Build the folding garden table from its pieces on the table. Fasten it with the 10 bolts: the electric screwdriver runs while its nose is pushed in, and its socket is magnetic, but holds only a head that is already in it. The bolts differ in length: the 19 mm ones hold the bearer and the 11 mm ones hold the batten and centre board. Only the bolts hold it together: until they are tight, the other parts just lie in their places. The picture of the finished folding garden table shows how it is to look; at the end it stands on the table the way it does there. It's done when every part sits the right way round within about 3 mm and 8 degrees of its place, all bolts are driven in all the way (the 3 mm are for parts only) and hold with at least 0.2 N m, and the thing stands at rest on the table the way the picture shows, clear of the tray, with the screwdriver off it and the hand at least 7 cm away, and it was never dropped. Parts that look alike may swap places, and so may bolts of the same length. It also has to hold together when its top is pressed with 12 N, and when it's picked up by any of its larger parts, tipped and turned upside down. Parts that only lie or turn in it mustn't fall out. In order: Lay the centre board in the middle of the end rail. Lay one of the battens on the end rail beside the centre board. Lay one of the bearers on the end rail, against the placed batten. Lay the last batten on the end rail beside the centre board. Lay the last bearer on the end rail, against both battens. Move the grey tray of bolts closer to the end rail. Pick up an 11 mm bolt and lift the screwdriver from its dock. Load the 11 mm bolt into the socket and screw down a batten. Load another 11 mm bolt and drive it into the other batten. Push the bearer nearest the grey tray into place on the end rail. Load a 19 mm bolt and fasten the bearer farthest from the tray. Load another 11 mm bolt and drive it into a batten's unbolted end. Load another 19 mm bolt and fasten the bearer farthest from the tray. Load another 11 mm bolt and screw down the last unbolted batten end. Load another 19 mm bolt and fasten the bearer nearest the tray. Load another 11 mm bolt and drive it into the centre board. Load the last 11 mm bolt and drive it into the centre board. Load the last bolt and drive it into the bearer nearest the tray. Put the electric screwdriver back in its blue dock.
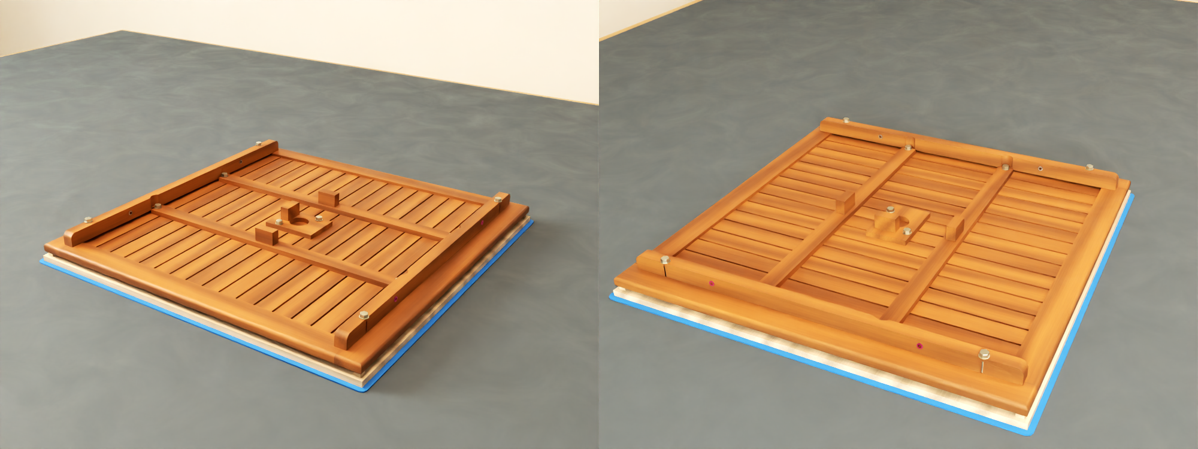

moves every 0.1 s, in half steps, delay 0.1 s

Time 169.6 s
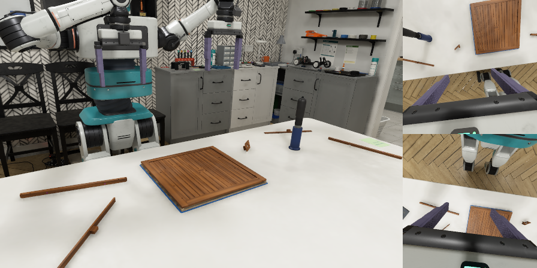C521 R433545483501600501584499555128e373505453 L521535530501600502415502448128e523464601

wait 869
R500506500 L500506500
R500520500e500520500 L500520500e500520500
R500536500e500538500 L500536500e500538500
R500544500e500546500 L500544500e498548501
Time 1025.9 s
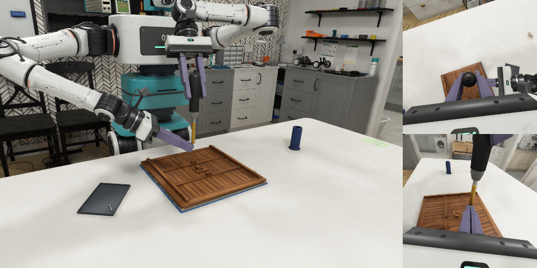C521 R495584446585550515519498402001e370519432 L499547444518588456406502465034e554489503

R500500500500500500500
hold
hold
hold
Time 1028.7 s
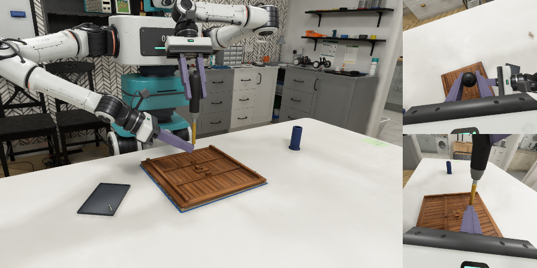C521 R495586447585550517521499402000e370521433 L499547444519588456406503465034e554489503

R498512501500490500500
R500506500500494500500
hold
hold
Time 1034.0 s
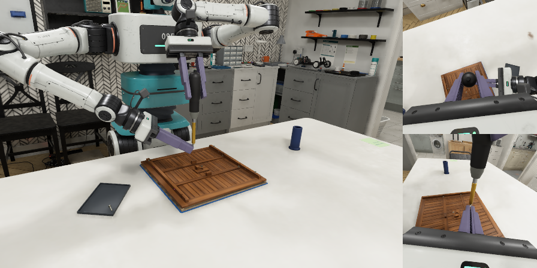C521 R495585446586549512515499401001e371516432 L499547444519588456406502465034e554488503

R503498501
hold
R499498503e495508503
hold
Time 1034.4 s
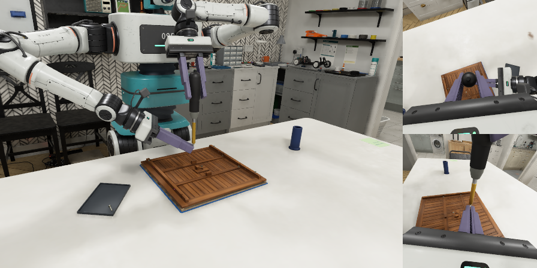C521 R495585446586550512515499401001e372515431 L499547444519588456406503465034e554488503

R498496501
R501496497e495512503
R501500497500492500500
R502498499500484500500
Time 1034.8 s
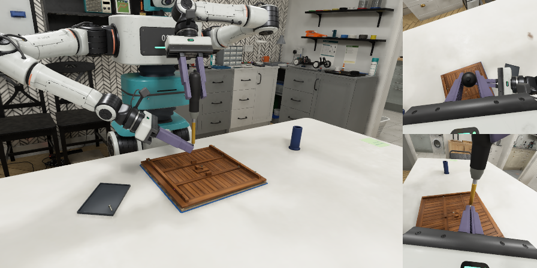C521 R495585446585550513516499401001e371517432 L499547444518588456406502465034e554489503

R499496503499480498500
R499498503499480498500
R500498500500478500500
R500498500500478500500
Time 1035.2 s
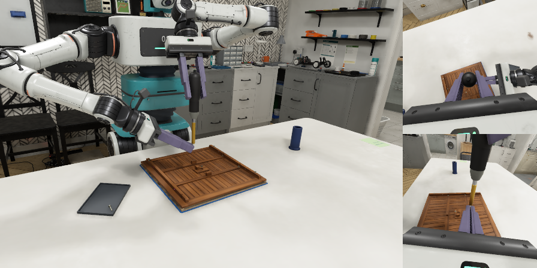C521 R495585446583550526531499405001e369526434 L499547444519588456406502465034e554489503

R500498500499478498500
R500500500499478498500
R501500502500484500500
hold
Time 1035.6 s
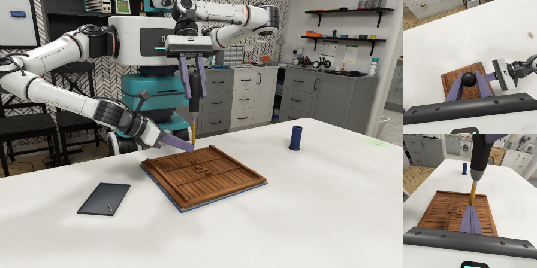C521 R494584446578549540546498411000e372530433 L499547444518588456406502465034e554489503

R500498500
R499498498500500500500
R499500498
hold
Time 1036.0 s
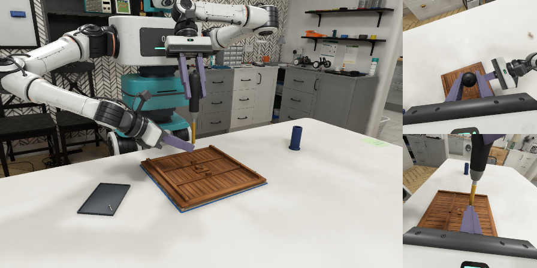C521 R494584446576550541548499412000e374531433 L499547444519588456406503465034e554489503

hold
hold
hold
hold
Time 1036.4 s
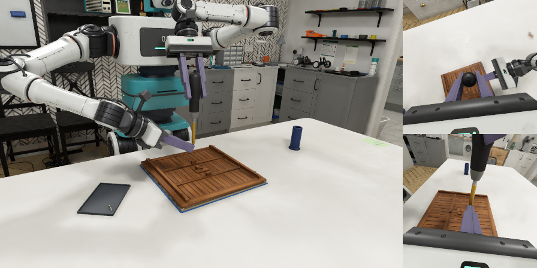C521 R494584446577550541548499412000e374531433 L499547444518588456406502465034e554489503

hold
hold
hold
hold
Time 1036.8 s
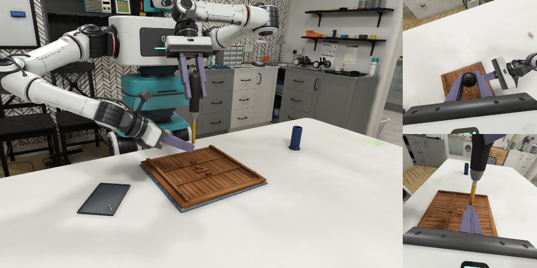C521 R494584446577550541548499412000e373531433 L499547444519588456406502465034e554489503

hold
hold
hold
hold
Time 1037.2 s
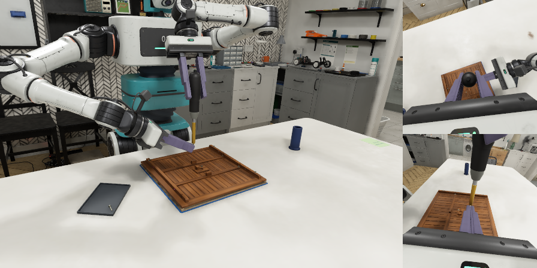C521 R494584446577550541548499412000e374531433 L499547444519588457406503465034e554489503

hold
hold
hold
hold
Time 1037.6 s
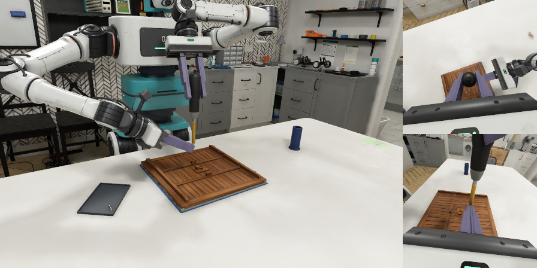C521 R494584446577550541548499412000e373531433 L499547444519588456406503465034e554489503

hold
hold
hold
hold
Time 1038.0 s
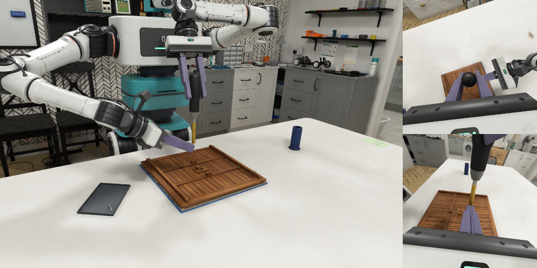C521 R494584446577550541548499412000e374531433 L499547444519588457406503465034e554489503

hold
hold
hold
hold
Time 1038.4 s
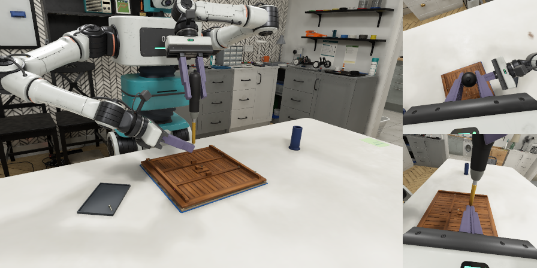C521 R494584446577550541548499412000e373531433 L499547444519588456406503465034e554489503

hold
hold
R500500500500500500514
hold
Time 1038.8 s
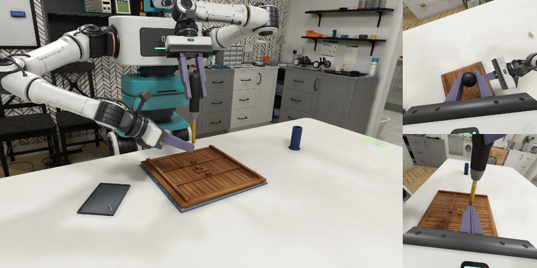C521 R494584446577550541548499412000e374531433 L499547444519588456406503465034e554489503

R500502500
hold
hold
R500500500
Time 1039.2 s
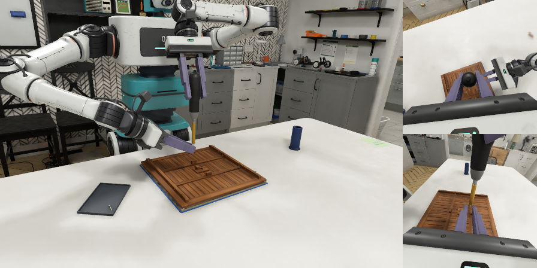C521 R494585446577550541548499412014e374531433 L499547444519588456406502465034e554489503

hold
R495496498
R486492494
R472482485
R460472478 L501500502
R444460470 L503508505500502500500
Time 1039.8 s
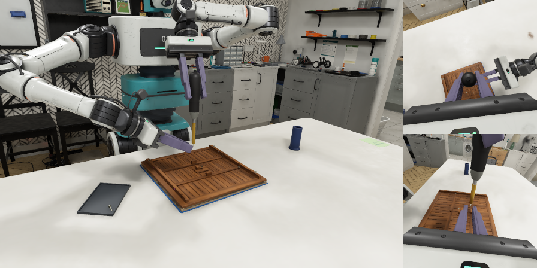C521 R492583445577550541548499412014e371530434 L499547444519588456406502465034e554489503

R435454466 L505520511500506500500
R439454464e459466521 L512538519500512500500
R448458468 L518554527501516502500
R461468477 L520564530503516501500
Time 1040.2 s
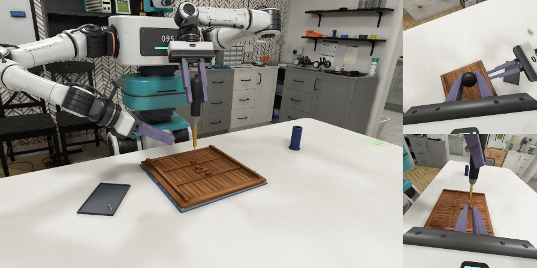C521 R478573437577550541548499412014e361523439 L500552446516588455405502470034e557492505

R476480488 L517566529502514499500
R489490492 L511556521502510499500
R496498497 L506544512502506499500
L503528505
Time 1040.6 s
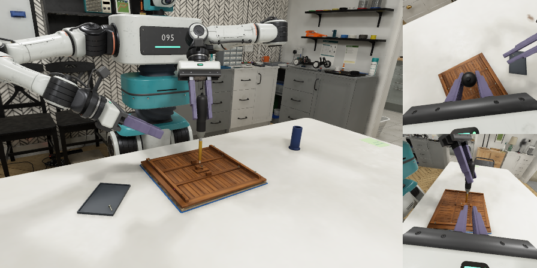C521 R472568433577550541548499412014e358520441 L504566452511588454402502480034e565499510

L499514503
hold
hold
hold
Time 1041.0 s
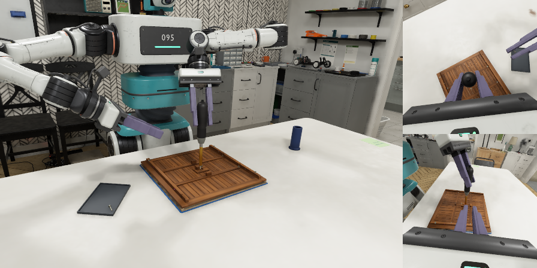C521 R472568433577550541548499412014e358520441 L505570452511588454402503481034e565502510

hold
hold
hold
hold
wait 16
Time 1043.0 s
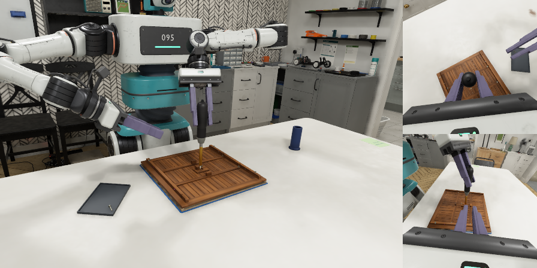C521 R472568433577550541548499412014e358520441 L505570452511588455402503481034e565502510

hold
hold
hold
hold
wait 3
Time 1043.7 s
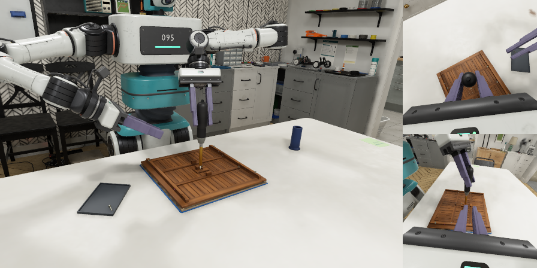C521 R472568433577550541548499412014e358520441 L505570452511588455402503481034e565502510

hold
hold
hold
hold
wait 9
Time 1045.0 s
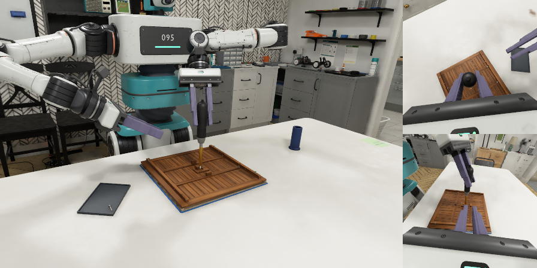C521 R472568433577550541548499412014e358520441 L505570452511588455402503481034e565502510

hold
L498504501
L497510499
L497510499
L499508498
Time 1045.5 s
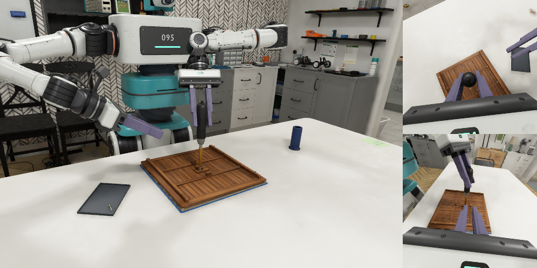C521 R472568433577550541548499412014e358520441 L504571452511588454402503481034e565502510

L500506500
L500504500
L500502500
L500502500
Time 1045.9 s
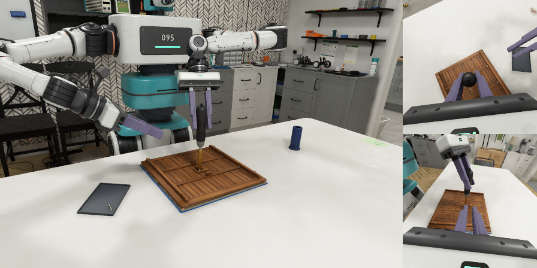C521 R472568433577550541548499412014e358520441 L504573452511588455402503481034e565503510

L500504500
L500504500498502501500
L500502500
L497500499
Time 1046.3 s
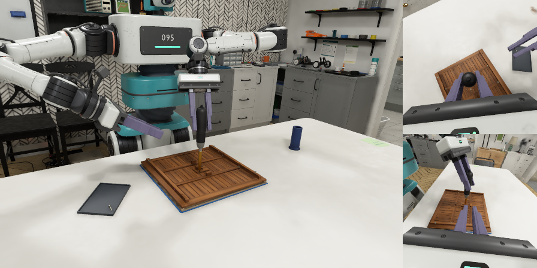C521 R472568433577550541548499412014e358520441 L504574452511588454402503482034e565504510

L499498498
L501498497
L503498501
L504498503
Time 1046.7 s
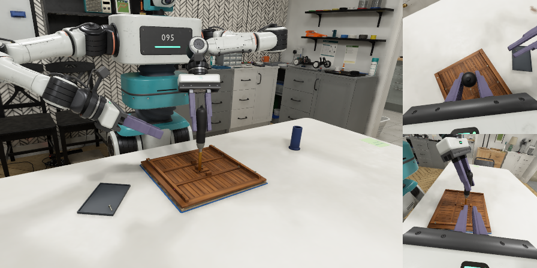C521 R472568433577550541548499412014e358520441 L504574452511588455402503482034e565504510

L499498503
L496498502
hold
L499496498
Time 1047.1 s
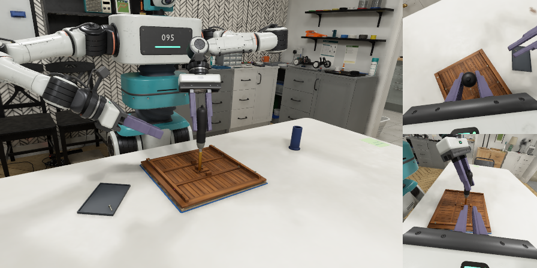C521 R472568433577550541548499412014e358520441 L504574452510588454402502482034e566504510

hold
hold
hold
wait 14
L500500500
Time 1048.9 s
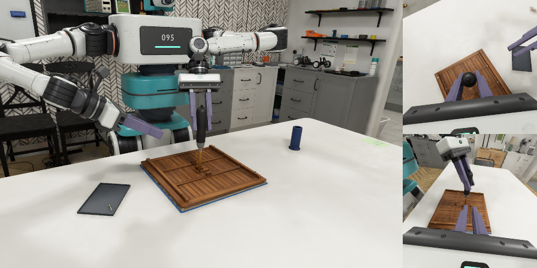C521 R472568433577550541548499412014e358520441 L504574452511588454402503482034e565504510

L499502498
L497506499
L497510499
L498512501
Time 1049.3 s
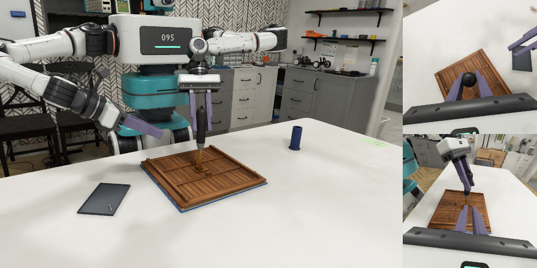C521 R472568434577550541548499412014e358520441 L504575452511588455402503482034e565504510

L500512500
hold
L500510500
hold
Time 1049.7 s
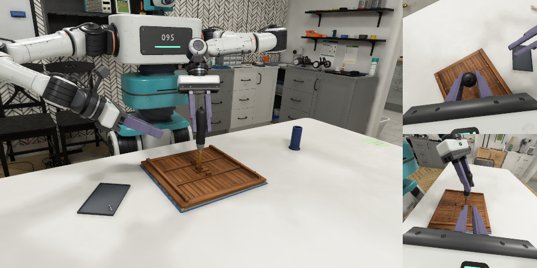C521 R472568434577550541548499412014e358520441 L504575452511588454402503482034e565505509

L500510500
hold
hold
L500510500
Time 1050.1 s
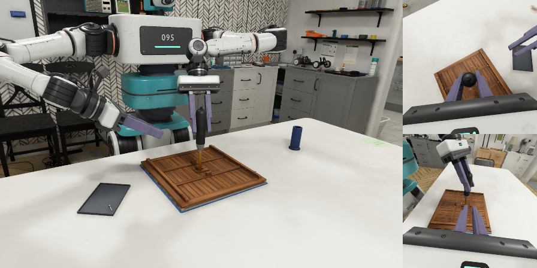C521 R472568434577550541548499412014e358521441 L504576452511588454402503482034e565505509

hold
L502510499
hold
hold
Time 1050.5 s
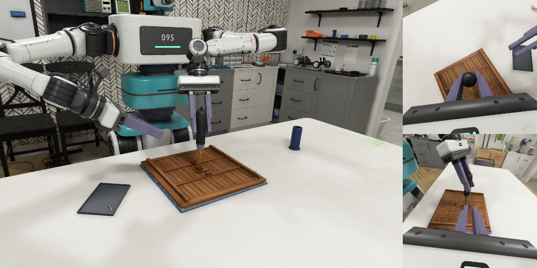C521 R472568434577550541548499412014e358521441 L504576452511588454402503482034e565505510

L500510500
hold
hold
hold
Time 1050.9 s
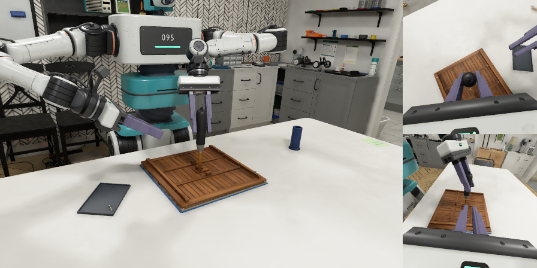C521 R472568434577550541548499412014e358520441 L504576452511588454402503482034e565505510

L500510500
hold
L502510499
hold
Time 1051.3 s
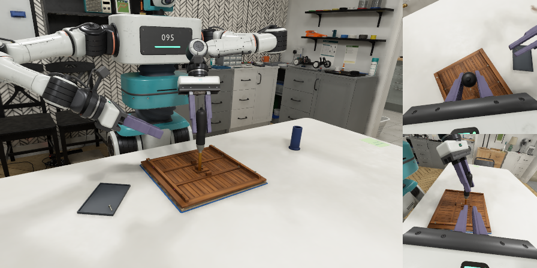C521 R472568434577550541548499412014e358520441 L504576452511588454402503482034e565505510

hold
L499510498
hold
hold
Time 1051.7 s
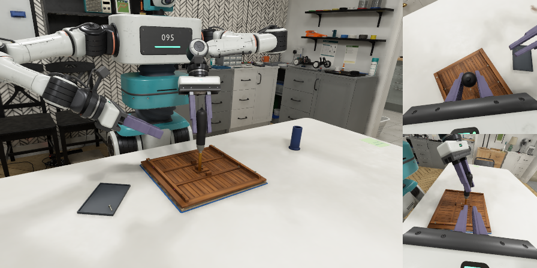C521 R472568434577550541548499412014e358520441 L504576452511588454402503482034e565505510

hold
L500510500
hold
hold
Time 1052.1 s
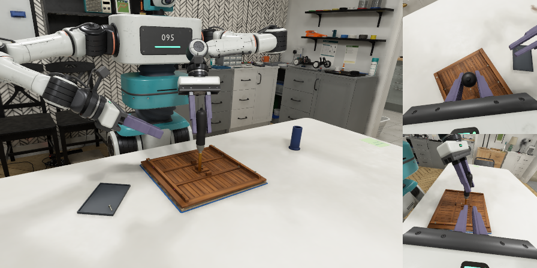C521 R472568434577550541548499412014e358520441 L504576452511588454402503482034e565505509

hold
L500510500
hold
hold
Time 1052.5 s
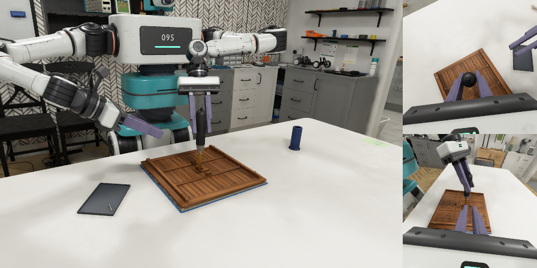C521 R472568434577550541548499412014e358520441 L504576452511588454402503482034e565505509

hold
hold
hold
hold
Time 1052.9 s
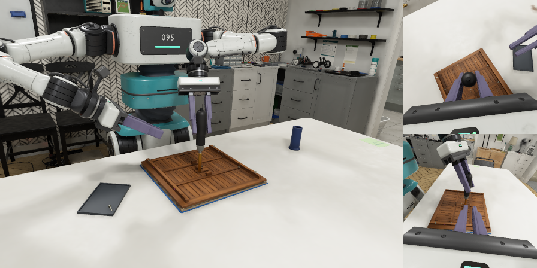C521 R472568434577550541548499412014e358520441 L504576452511588454402503482034e565505509

hold
hold
hold
hold
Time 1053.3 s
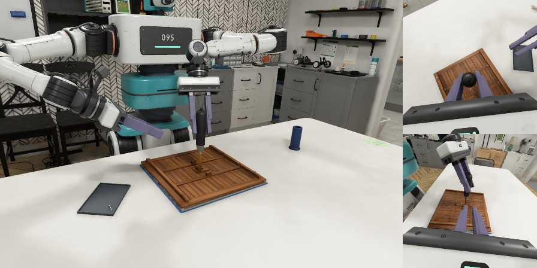C521 R472568434577550541548499412014e358520441 L504576452511588454402503482034e565505509

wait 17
R496504497503504505500 L500506500
R492508493505508513500 L500504500
R484514486507514523500 L500494500
R476522483512520532500 L500484500
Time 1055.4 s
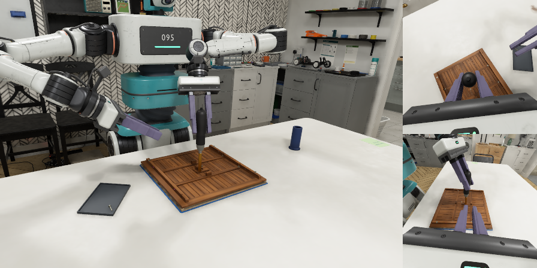C521 R470569433575554539544504410014e357520441 L504576452511588454402503482034e565505509

R468530481515528542500 L500474500
R461532477517534550504 L498462501
R458536474515538551500 L500466500
R459540474514542549500 L500476500
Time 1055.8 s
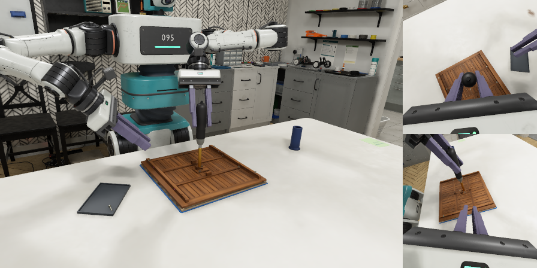C521 R463575428561573531517526405014e357517440 L504570452510588454402502482034e565502510

R459542474511544548500 L500486500
R458542474509546547497 L500494500
R455540474504548547500
R454542472500550545500
